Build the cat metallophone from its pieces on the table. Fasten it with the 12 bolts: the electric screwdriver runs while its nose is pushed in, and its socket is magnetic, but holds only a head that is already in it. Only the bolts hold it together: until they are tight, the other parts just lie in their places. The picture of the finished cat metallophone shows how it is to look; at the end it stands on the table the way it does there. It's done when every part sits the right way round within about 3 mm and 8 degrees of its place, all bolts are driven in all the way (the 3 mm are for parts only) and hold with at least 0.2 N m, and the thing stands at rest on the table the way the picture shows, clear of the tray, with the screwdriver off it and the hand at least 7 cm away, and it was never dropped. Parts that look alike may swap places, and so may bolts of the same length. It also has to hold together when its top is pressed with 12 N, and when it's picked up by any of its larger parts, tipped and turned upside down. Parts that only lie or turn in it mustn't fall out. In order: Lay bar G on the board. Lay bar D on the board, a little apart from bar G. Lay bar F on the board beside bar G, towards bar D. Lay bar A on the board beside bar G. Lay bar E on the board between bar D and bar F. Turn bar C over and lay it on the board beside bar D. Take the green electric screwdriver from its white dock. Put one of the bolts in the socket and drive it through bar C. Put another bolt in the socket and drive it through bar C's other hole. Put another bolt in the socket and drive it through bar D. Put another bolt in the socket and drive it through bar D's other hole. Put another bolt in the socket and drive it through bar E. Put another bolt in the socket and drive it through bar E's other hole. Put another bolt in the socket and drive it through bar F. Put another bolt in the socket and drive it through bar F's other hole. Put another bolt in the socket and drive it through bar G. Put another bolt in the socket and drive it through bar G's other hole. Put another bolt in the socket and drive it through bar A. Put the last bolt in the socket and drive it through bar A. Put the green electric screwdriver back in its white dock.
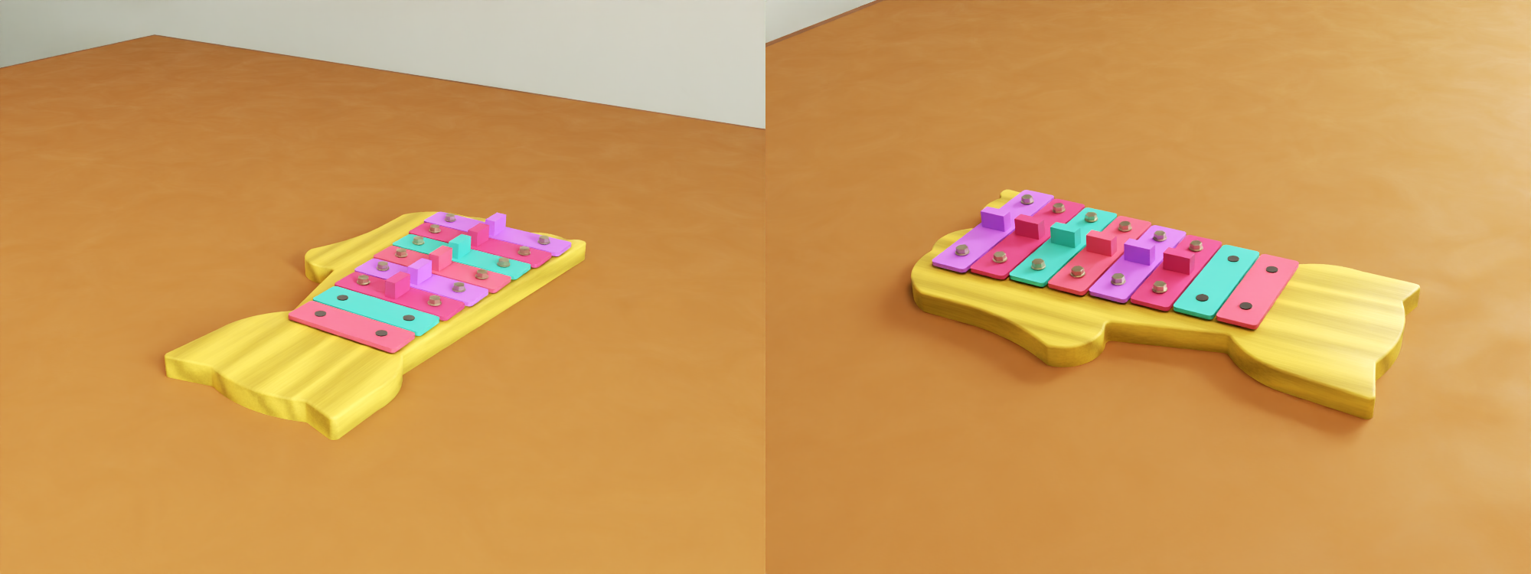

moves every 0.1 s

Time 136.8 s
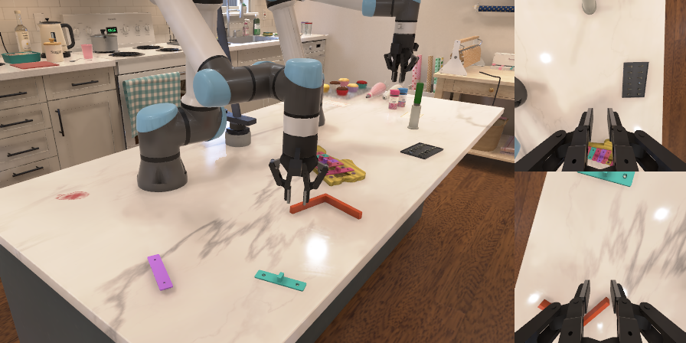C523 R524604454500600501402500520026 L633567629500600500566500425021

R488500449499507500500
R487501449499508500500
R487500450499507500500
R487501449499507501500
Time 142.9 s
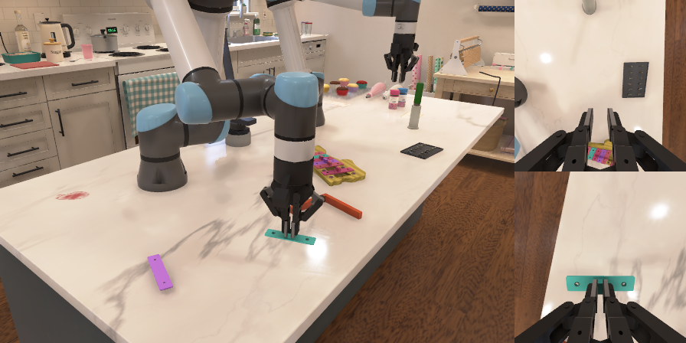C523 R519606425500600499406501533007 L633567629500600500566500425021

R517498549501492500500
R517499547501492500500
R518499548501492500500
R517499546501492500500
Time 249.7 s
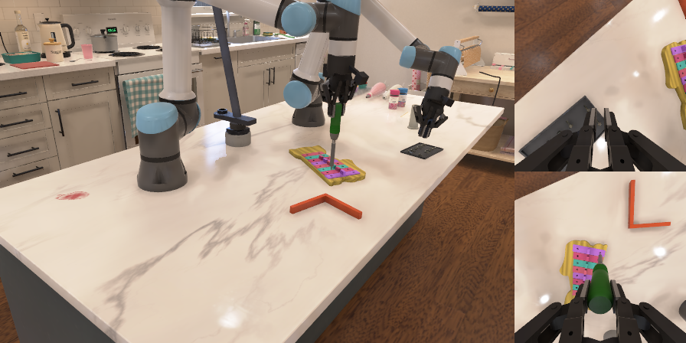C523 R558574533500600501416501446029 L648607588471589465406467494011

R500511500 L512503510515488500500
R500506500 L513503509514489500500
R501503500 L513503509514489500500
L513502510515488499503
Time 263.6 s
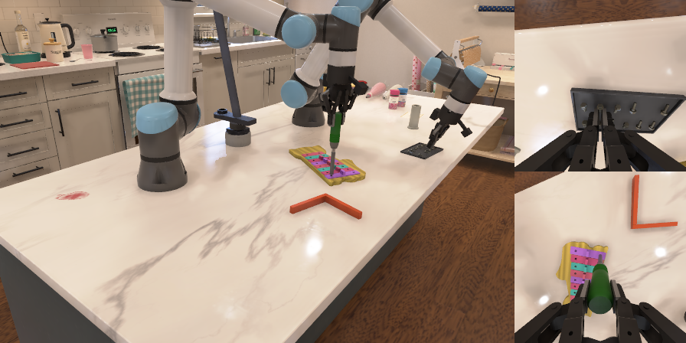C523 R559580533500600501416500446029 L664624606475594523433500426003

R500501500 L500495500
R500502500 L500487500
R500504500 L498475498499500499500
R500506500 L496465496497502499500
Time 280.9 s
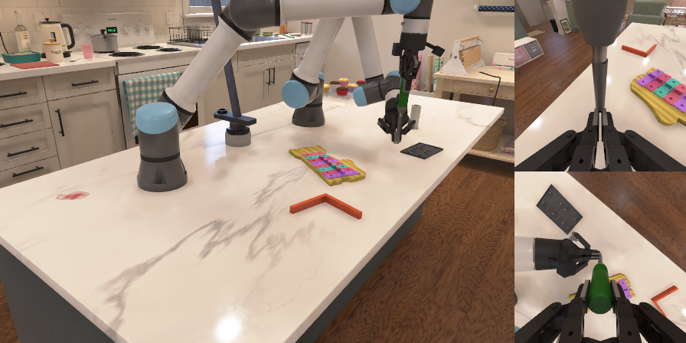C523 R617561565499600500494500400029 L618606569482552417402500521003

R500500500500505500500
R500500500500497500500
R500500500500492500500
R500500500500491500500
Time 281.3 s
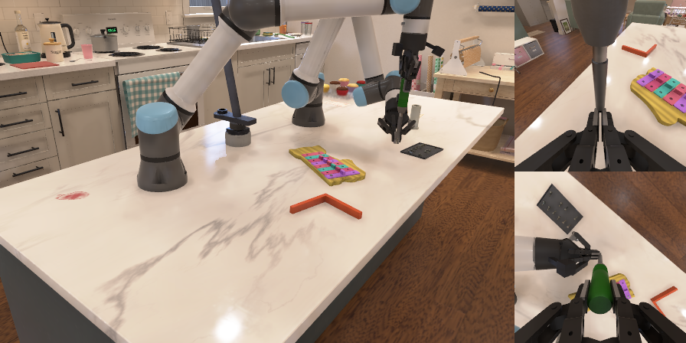C523 R617561565499600500499500400029 L618606569482552417402500521003

R500500500500493500500
hold
hold
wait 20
L500500500500500500514
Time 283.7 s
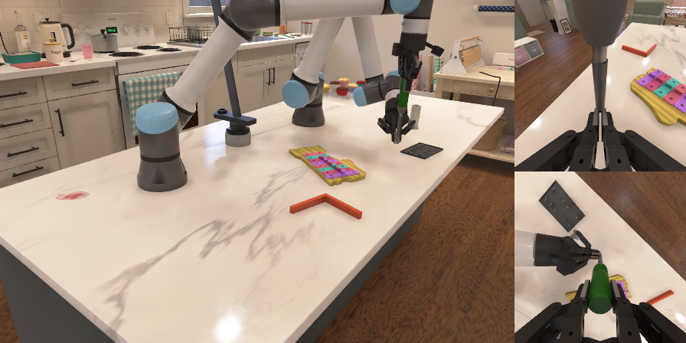C523 R617561565499600500503500400029 L618606569482552417402500521003

L500500500500500500506
hold
hold
hold
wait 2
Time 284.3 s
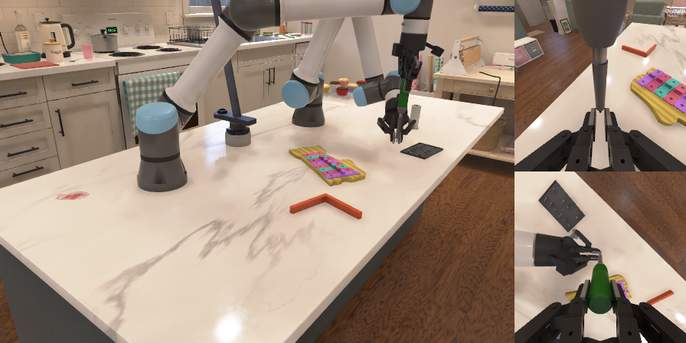C523 R617562565499600500503500400029 L618606569482552417402500521012

L501497504
L503493509
R500494500 L508492516503499500500
R500487499 L514492521507497501500
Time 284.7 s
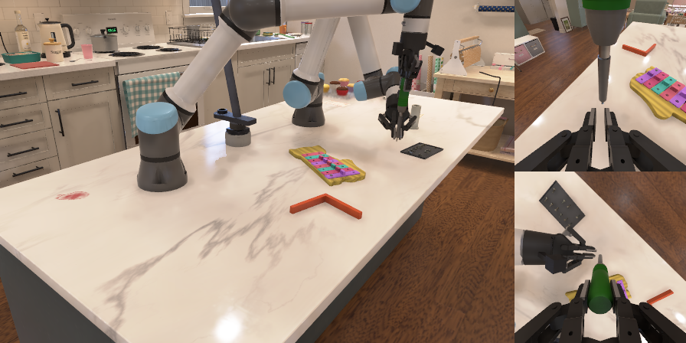C523 R617561565498600500503500400029 L620603573483554417402500520012

R491488493 L517496520511494501500
R478495485 L519501515515493501500
R467500479 L520503512517492502500
R459504476 L519504511517491502500
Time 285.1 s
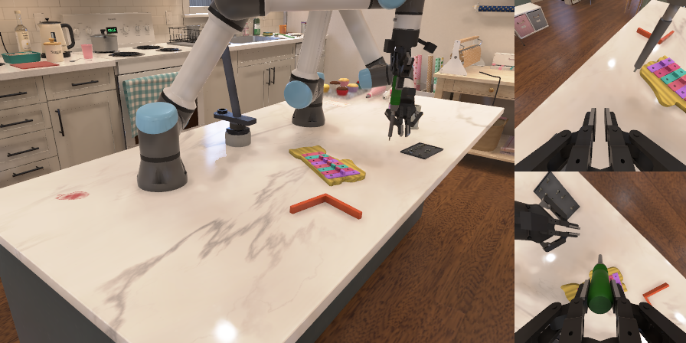C523 R607559558499600500503500400029 L629603581489570429401493508012

R457507474 L519504512517491501500
R457509474 L520504512517492501500
R458509474 L519504511516492502500
R456510473 L519504512517491502500
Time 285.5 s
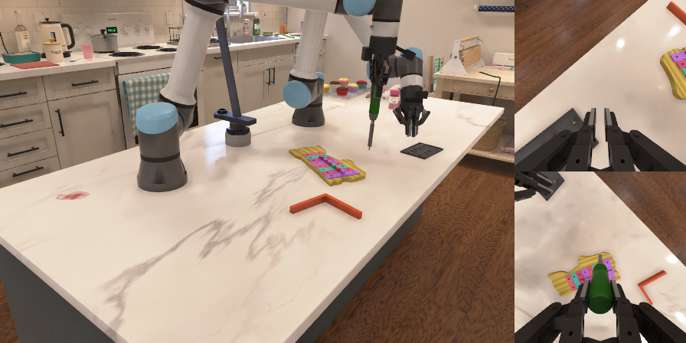C523 R587563547499600501503501400029 L637606586494585447401489493012

R463516478 L519503512517491501500
R474524484 L519503512516492501500
R485527490 L519504512517492502500
R495522496500500500500 L519504512517492502500
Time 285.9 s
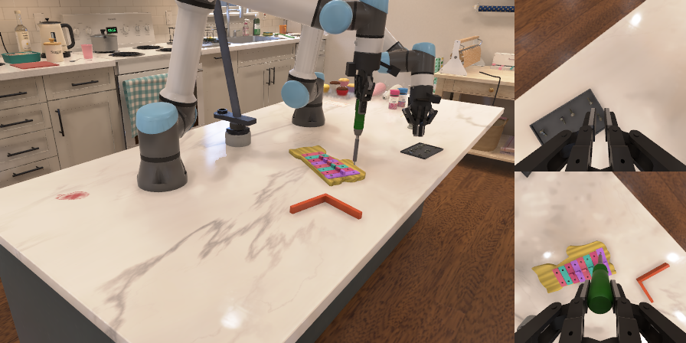C523 R577574540499600500503500400029 L646607591497595469403490479012

R500514500 L519504511516492501500
R500509500 L519504511516492501500
L519504511517492501500
R500501500 L519504511516492501500
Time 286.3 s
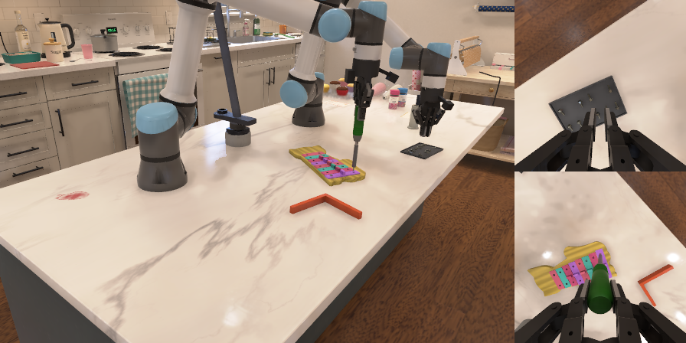C523 R577577540499600500503500400029 L654609597497600492407494465012

L518508512516492502500
L517514513515492502500
L513521511512494501500
L506525508507497500500
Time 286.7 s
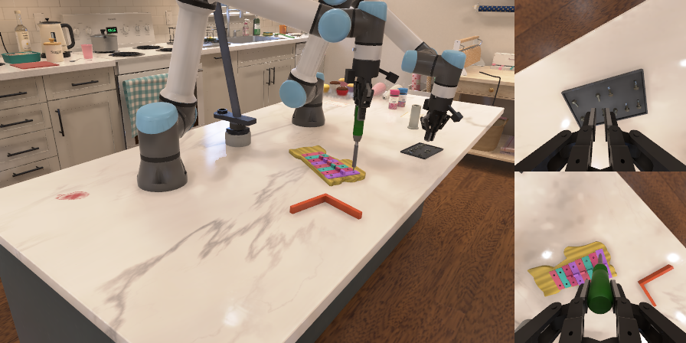C523 R577577540499600500503500400029 L660616602494599511411499455012

L501522504503499500500
L500516502
L500509501
hold
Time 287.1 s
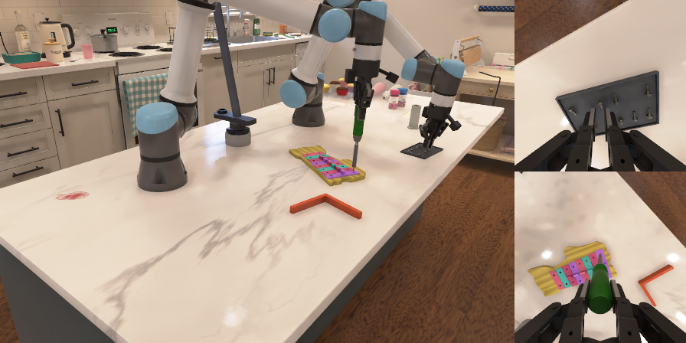C523 R577577540499600500503500400029 L660622603493599512411500455012

L499500500
hold
hold
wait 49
L500501500
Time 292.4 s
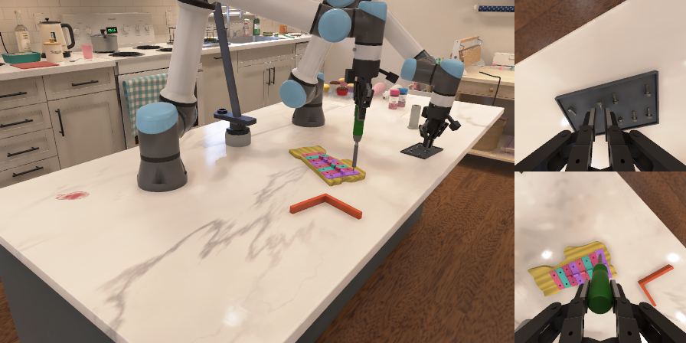C523 R577577540499600500503500400029 L660622603494599512411500455012

R500500500 L500503500
R500501500 L499505501
L499505501
R500500500 L500504500500501500500
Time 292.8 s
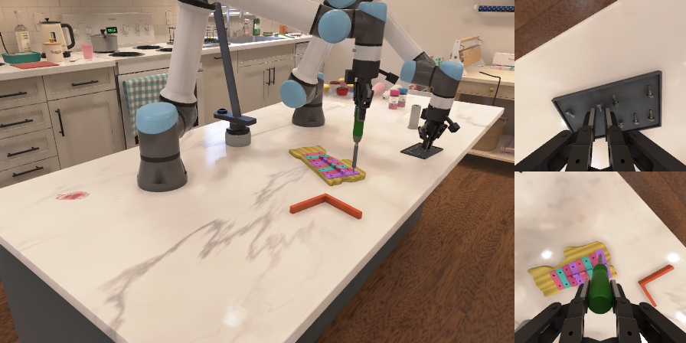C523 R577578540499600500503500400029 L660624603494599512411500455012

R500500500 L501502500
L500501500
R500500500
R500500500 L500500500500500500488
R500501500
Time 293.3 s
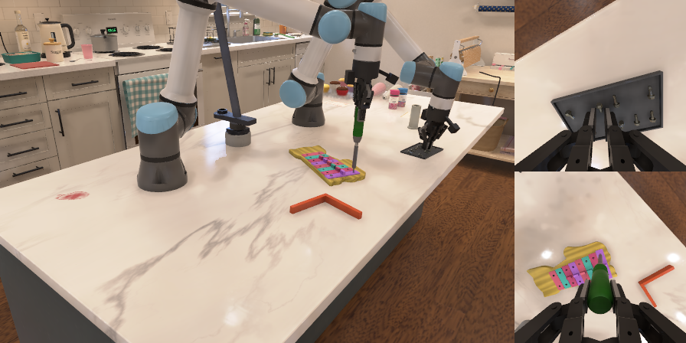C523 R577578540499600500503500400029 L660624603494599512410500455012

hold
hold
hold
R500500500
R500501500
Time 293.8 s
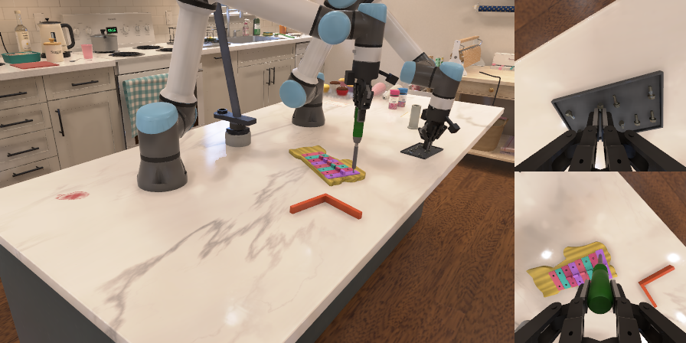C523 R577578540499600500503500400029 L660624603494599512410500455003

R500501500
R500501501
hold
hold
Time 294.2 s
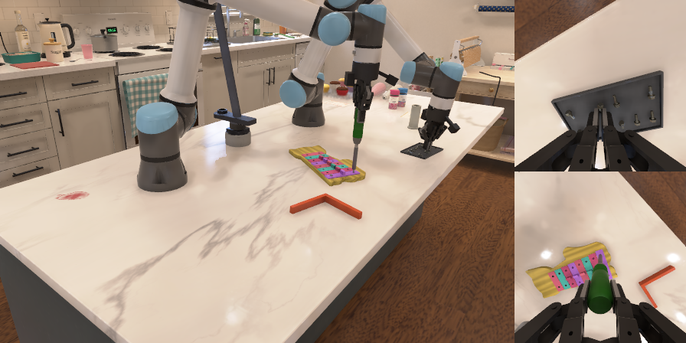C523 R577579540499600500503500400029 L660624603494599512410500455003

hold
hold
hold
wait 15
R500500500 L500495499
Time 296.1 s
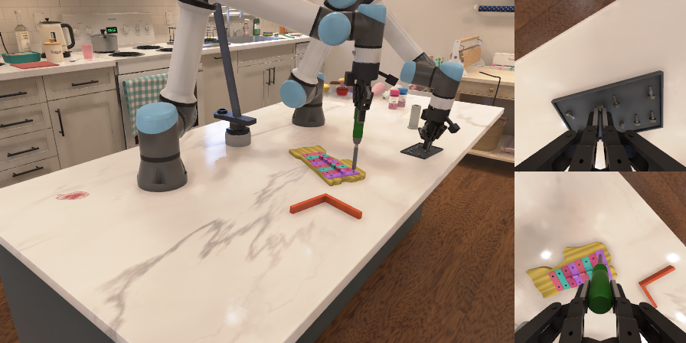C523 R578579540499600500503500400029 L660624603494599512410500455003

R500501499 L500488499
R500503499 L499477498499501500500
R500503500 L496468497497501500500
R500503500 L492468494493504500500
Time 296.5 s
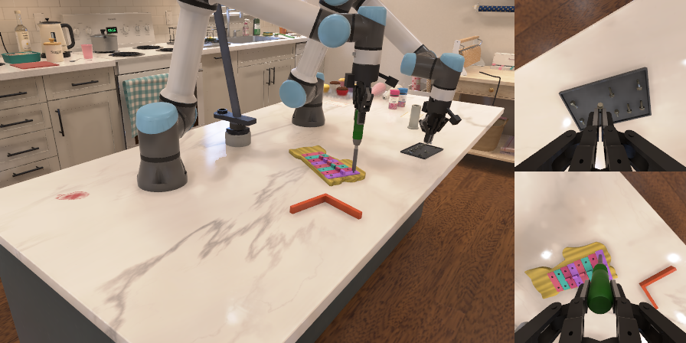C523 R578580540499600500503500400029 L659615602494599510410499456003

R500503500 L488474490488507501500
R500505500 L485484487485508501500
R499505500 L485491486485509501500
R499505500 L484496486484509501500
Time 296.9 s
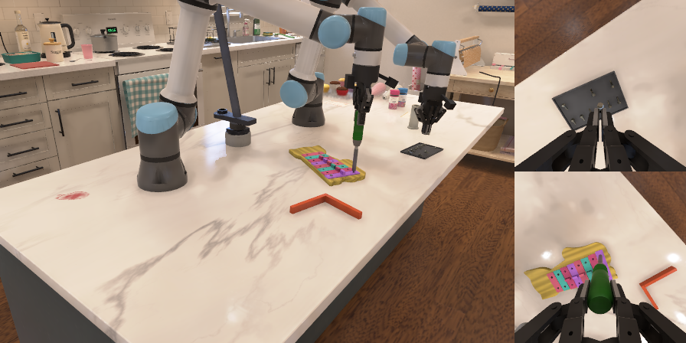C523 R578581540499600500503500400029 L654607598494600494406492466003

R499505500 L484499486484509501500
L484501486484509501500
R500505500 L485502487484509501500
L485501487484509501500
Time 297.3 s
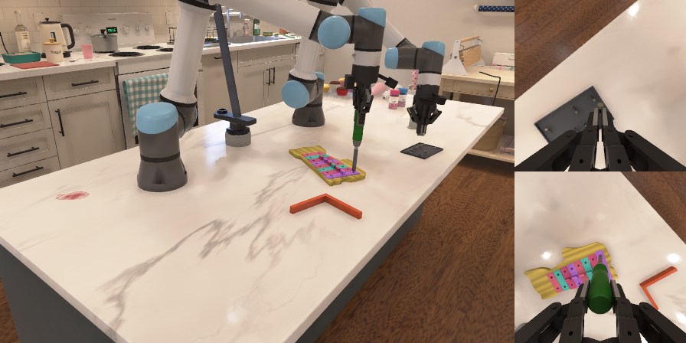C523 R578581540499600500503500400029 L647606592491596472403486482003

L485501487484509501500
L484501487484509501500
R499505500 L483501486484509501500
L483501486484509501500
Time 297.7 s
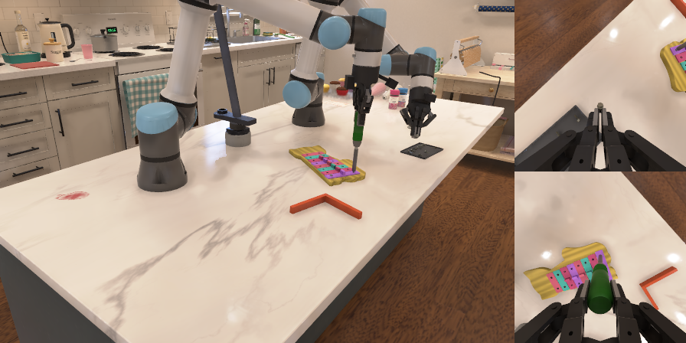C523 R578582540499600500503500400029 L639607585484585450401483502003

R500505500 L484501487484509501500
L484501487483509501500
R500505500 L484500487484509501500
L485500487484509501500
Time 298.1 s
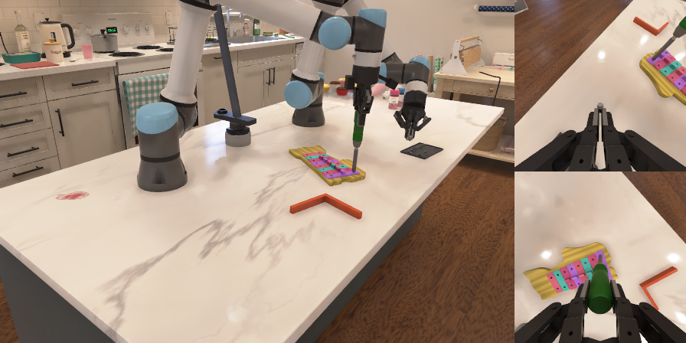C523 R578582540499600500503500400029 L632607579476571434403485520003

R499506500 L485500487484509501500
L484500487484509501500
L484500487484509501500
R500505500 L484500488484509502500
